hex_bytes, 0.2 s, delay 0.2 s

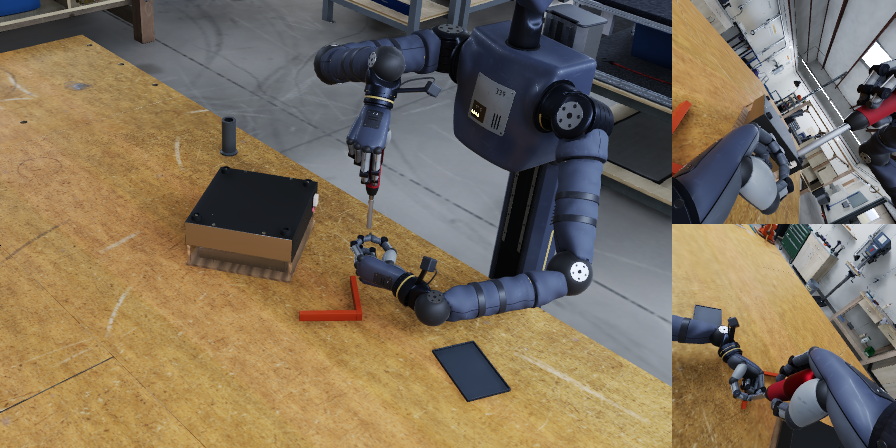R 132 862 1503, 3 100 8, -30 8 -95, 22, tips 15 29 123, 24 66 125, 6 66 125, -10 43 56, -22 42 51. L 137 1019 1511, -12 -17 98, 99 0 12, 0, tips 18 -39 106, 19 -51 108, 6 -45 63, -11 -43 56, -22 -42 51. Base. Camera 1152, 4 55 84, 100 -6 0

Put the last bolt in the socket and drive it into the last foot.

8137F285E8027FE7E5ED18008008008008008008008008008008008008008008008098097FF800800800FFF800800800800800800800800800800800800800800800800800800
